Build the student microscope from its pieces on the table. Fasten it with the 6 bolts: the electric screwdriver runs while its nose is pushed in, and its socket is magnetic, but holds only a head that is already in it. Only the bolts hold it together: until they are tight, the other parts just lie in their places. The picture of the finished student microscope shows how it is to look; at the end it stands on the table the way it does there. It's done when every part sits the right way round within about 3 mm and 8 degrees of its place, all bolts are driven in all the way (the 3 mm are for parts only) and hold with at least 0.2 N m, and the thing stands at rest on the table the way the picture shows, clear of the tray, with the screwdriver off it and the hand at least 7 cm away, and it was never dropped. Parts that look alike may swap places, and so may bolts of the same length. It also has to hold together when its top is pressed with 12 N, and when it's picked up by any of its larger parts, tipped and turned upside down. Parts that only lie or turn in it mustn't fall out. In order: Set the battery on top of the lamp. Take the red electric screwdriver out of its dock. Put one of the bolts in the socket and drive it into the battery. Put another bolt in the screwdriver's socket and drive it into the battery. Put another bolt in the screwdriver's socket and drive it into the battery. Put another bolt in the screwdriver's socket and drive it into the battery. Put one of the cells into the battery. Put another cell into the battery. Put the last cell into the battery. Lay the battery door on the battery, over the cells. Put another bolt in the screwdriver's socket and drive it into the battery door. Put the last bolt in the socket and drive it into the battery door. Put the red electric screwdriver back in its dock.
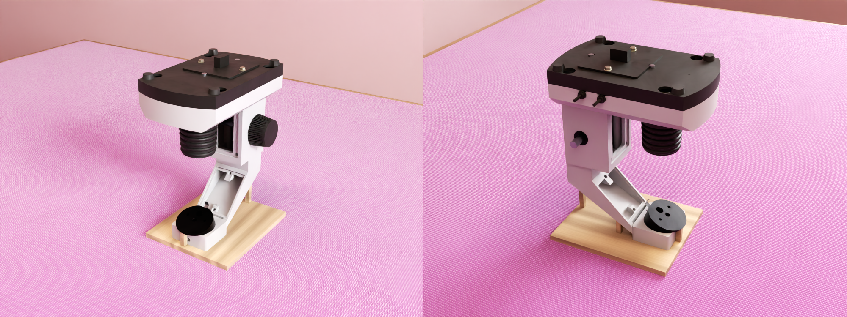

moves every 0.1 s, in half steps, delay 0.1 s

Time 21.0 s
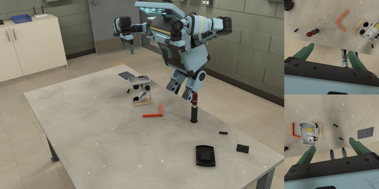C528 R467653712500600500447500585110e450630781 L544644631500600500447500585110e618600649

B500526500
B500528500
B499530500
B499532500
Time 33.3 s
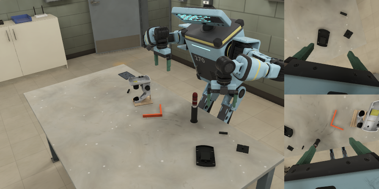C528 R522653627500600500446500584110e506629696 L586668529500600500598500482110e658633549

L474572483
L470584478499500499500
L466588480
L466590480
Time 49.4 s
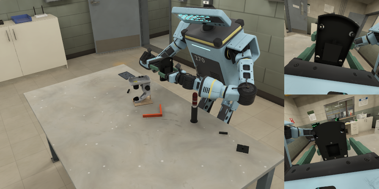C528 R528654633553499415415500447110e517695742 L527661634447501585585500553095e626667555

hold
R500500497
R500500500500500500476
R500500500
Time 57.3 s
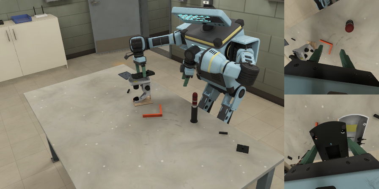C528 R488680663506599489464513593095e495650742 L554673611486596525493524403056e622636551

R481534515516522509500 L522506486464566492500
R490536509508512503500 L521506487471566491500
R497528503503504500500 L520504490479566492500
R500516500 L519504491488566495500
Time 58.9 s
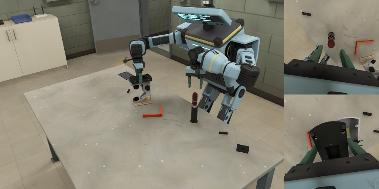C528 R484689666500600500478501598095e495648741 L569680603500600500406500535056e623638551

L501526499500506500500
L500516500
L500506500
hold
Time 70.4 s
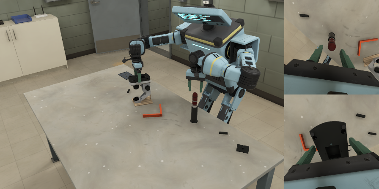C528 R481692678500600500478501598110e497650753 L569684603500600500408500539056e624641550

R501476501 L499518501
R505464509501496501500 L499530501
R512456522501488501500 L499544501
R522458542500478500500 L500554500
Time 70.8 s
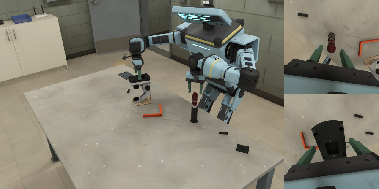C528 R482686679499600500476500597110e496648753 L569689603500600500408500539056e624643550

R529462560500472500500 L500560500
R533470570501468499500 L501558501
R529478565501468499500 L501552501
R521486548501474499500 L500538500
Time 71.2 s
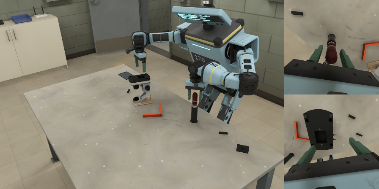C528 R488679692499600500456500590110e499645764 L569702604500600500408500539056e625649551

R514492528500484500500 L500524500
hold
R503500503 L500504500
L500500500500500500463
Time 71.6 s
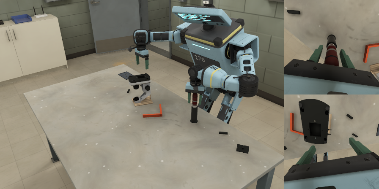C528 R491677697499600500447500585110e501644770 L569706604500600500408500539056e626652551

L500500500
hold
hold
hold
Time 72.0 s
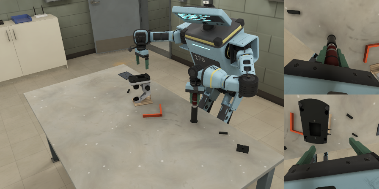C528 R491677697499600500447500585110e501644771 L569706604500600500408500539031e626652551

hold
L500500500500500500490
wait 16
L500496500
L499484499
L500464500
R500500500 L500440500
L500422500e493456495
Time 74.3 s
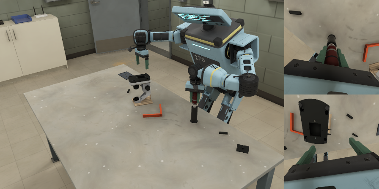C528 R491677697499600500447500585110e501644770 L569703603500600500408500539031e625651551

L499414501
L499410501
L500408500
L500410494500502500500
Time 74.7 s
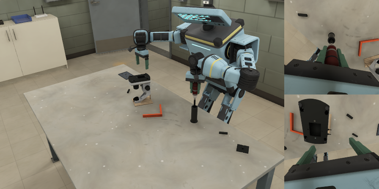C528 R491677697499600500447500585110e501644770 L569685604500600500408500539031e624642550

L501414483500510500500e510446499
L501420465500518500500e524440497
L502430442500528500500e541452495
L506440425501538499500e548464494
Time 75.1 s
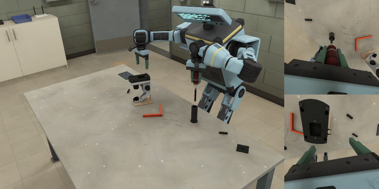C528 R491677697499600500447500585110e501644771 L569666600499600500411500546031e625630550

L505440415500544500500e550464496
L506448414500544500500e543474497
L503440419499542501500e540462502
L504454429499538499500e531462505
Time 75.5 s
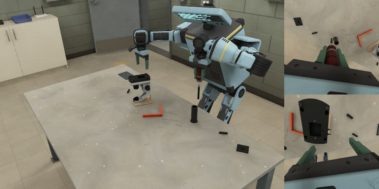C528 R491677697499600500447500585110e501644771 L570654582499600501429499570031e636623549

Re497498500 L500462449499530501500e521466505
L500484467500520500500
L501494486
hold
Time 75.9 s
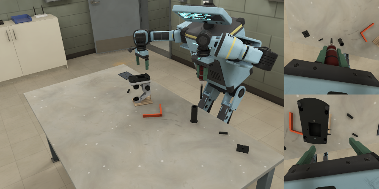C528 R491679697500600501447500585110e502644771 L571648571501600501446499584031e640618550

hold
hold
hold
hold
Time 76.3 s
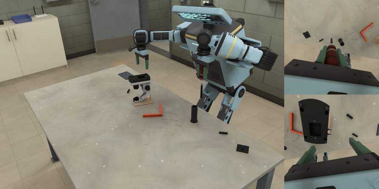C528 R491677697499600500447500585110e502643771 L570646570500600501447499585031e640618550

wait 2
B500497500
B500492500
B500488500
B500484500
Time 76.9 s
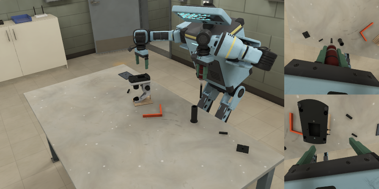C528 R490677698499600500447499585110e501643772 L570646572500600501447499585031e640618551

B500481500
B500477500
B500474500
B500471500
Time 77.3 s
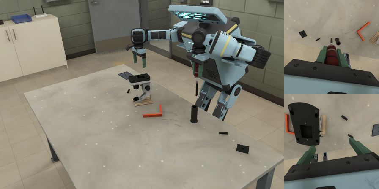C528 R485677706499600500447500585110e497643779 L565646579500600501447499585031e635618558

B500469500
B500466500
B500464500
B500463500
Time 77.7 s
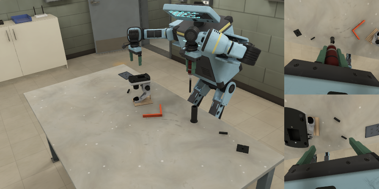C528 R478677718499600500447500585110e490643790 L557646591500600501447499585031e628618569

B500462500
B500462500
B500461500
B500462500
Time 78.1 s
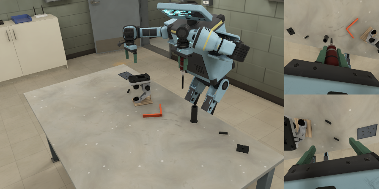C528 R469677732499600500447500585110e481643804 L549646605500600501447499585031e620618583

B500462500
B500464500
B500465500
B500467500
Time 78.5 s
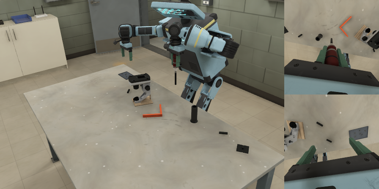C528 R460677746499600500447500585110e472643817 L540646619500600500447499585031e611618597

B500470500
B500473500
B500476500
B500479500
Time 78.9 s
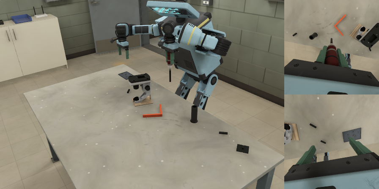C528 R453677756499600500447500585110e465643829 L533646630500600500447499585031e604618608

B500482500
B500486500
B500491500
B500495500
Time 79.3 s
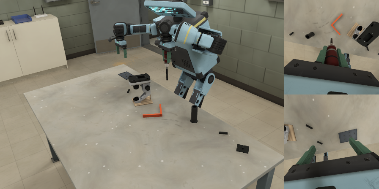C528 R449677762499600500447500585110e461643835 L529646636500600500447500585031e600618615

hold
hold
hold
hold
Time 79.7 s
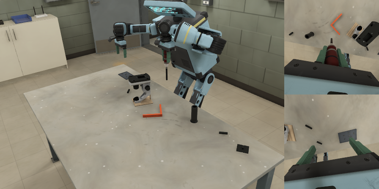C528 R449677763499600500447500585110e460643836 L529646636500600501447499585031e599618616

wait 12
R501504501500496500500 L497498505
R504510507500484500500 L489498515
R505522514500468500474 L476498530
R507536526500450500500 L460498549
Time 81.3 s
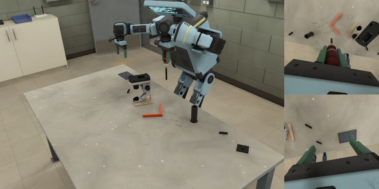C528 R450678763499600500443500582110e461644837 L528646637500600501447499585031e598617616

R511548530500436497460 L447496564
R514554536500426497460 L441496572e427478520
R515556538500422500460 L439496576
R515556538499420501460 L438494577
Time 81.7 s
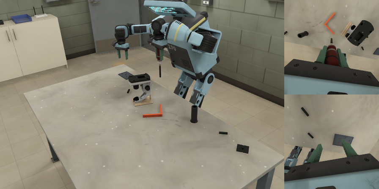C528 R452688769501600500413500549057e465646844 L518646650500600500447500585031e585614619

R516560539500418500468 L439502579e420482537
R512554538500418500500 L439494579
R513556539500418500500 L439494579
R515558538500420500500 L438498577500500500500
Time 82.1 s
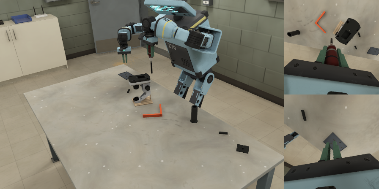C528 R455700778500600500400500491010e471646853 L504645667500600500447500585031e568610627

R514556536500420500500 L439496576e429484558
R514556536500418500500 L439494576
R516556539500418500500 L439494579
R515552538499420501500 L437488580
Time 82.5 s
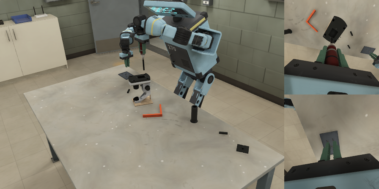C528 R458713786501600500423501436010e476648860 L491646683501600500447500585031e552608639

R516560536500422500500 L439500576
R512558532500430500500 L442500568
R508554527500444500500 L451498557e462492566
R506552519500462500500e501500501 L467498541
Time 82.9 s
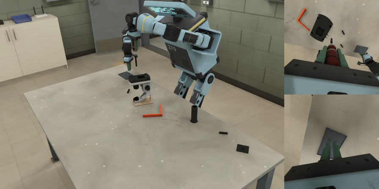C528 R461725793500600500470500405010e480647864 L478644699501600500447500585031e539606655

R505544509500478500500 L482496524
R501530501499490501500 L491496508
R503522500 L497502500
hold
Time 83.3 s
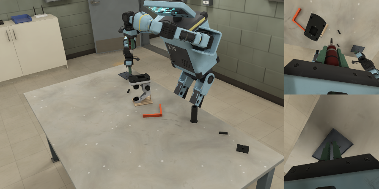C528 R462734796500600500489500401010e480648864 L473644706500600500447500585031e535605662

hold
hold
hold
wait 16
R501504501
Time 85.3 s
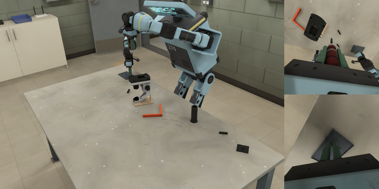C528 R462735796500600499489499401010e480648864 L473644705500600500447500585031e535605662

R501510501
R501512501503500500500
R501512501
R500510500500500500500
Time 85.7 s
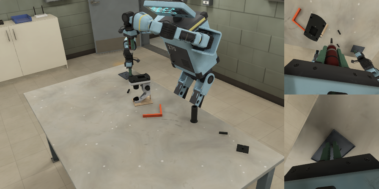C528 R462737796500600500489500401010e480649864 L473644705500600500447500585031e535605662

R500510500
R500510500
R500512500
R500500500
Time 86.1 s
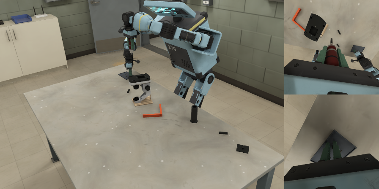C528 R462739796500600500489500401010e479650863 L473644705500600500447500585031e535605662

hold
hold
hold
hold
hold
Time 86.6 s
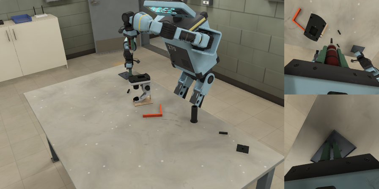C528 R462739796500600500489500401010e479650863 L473644705500600500447500585031e535605662

R500500500500500500497
hold
hold
R500500500500500500497
hold
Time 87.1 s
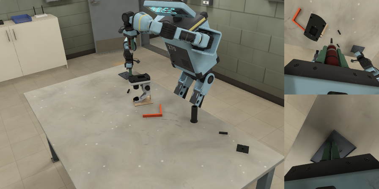C528 R462739796500600500489500401002e479650863 L473644705500600500447500585031e535605662

hold
hold
hold
R500500500500500500505
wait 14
R501498501500500500490
R501492501
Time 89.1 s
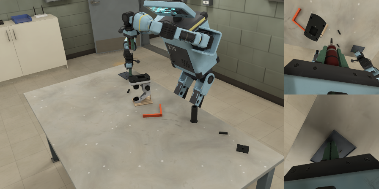C528 R462739796500600500489500401002e479650863 L473644705500600500447500585031e535605662

R500482500500502500500
R499472493500510500500
R499468484500520500500
R497468473500536500500
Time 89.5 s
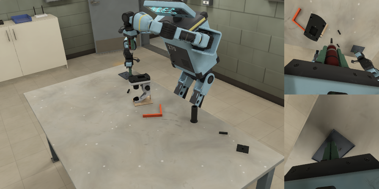C528 R462736796500600500486500401002e480649864 L473644705500600500447500585031e535605662

R498470462500548500500
R498474453500558500500
R496478450500564500500
R497478449500566500500
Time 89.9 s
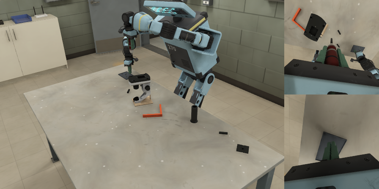C528 R462729788500600500454500411002e477651860 L473644705500600500447500585031e535605662

R499478450500566500500
R497478452500566500500
R497478452500568500500e474512462
R499478450500568500500
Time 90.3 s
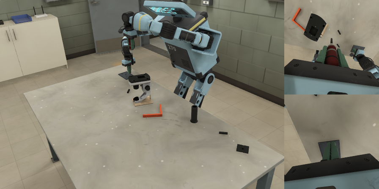C528 R461724777500600500418500443002e471655852 L473644705500600500447500585031e535605662

R499478450500566500500
R496478450500566500500
R497478449499566499500
R499478448495568494500
